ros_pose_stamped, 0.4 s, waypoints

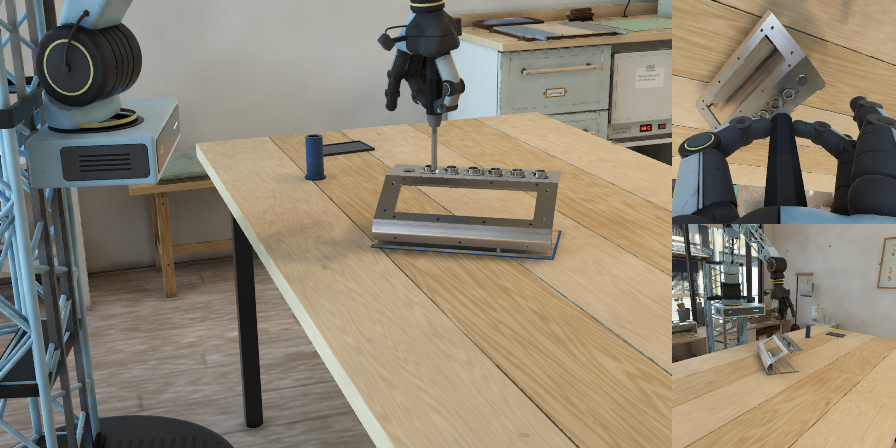R 648 66 229, 6 9 -99, -43 90 5, 21, tips 0 -26 158, 30 95 177, 0 19 160, -30 95 176. Camera 408 -1680 579, 3 95 -31, 100 -4 -3
pose: {position: {x: 0.6478, y: 0.0659, z: 0.2295}, orientation: {x: -0.221, y: 0.974, z: 0.035, w: 0.039}}
gripper: {position: 0.0214}
thumb: {thumb_x: 0.0000, thumb_y: -0.0260, thumb_z: 0.1578}
index: {index_x: 0.0303, index_y: 0.0949, index_z: 0.1765}
middle: {middle_x: 0.0000, middle_y: 0.0187, middle_z: 0.1601}
ring: {ring_x: -0.0303, ring_y: 0.0946, ring_z: 0.1763}

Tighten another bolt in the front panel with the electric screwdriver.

pose: {position: {x: 0.6411, y: 0.0657, z: 0.2290}, orientation: {x: -0.221, y: 0.972, z: 0.032, w: 0.068}}
gripper: {position: 0.0065}
thumb: {thumb_x: 0.0000, thumb_y: -0.0130, thumb_z: 0.1509}
index: {index_x: 0.0303, index_y: 0.0952, index_z: 0.1764}
middle: {middle_x: 0.0000, middle_y: -0.0013, middle_z: 0.1491}
ring: {ring_x: -0.0303, ring_y: 0.0946, ring_z: 0.1759}
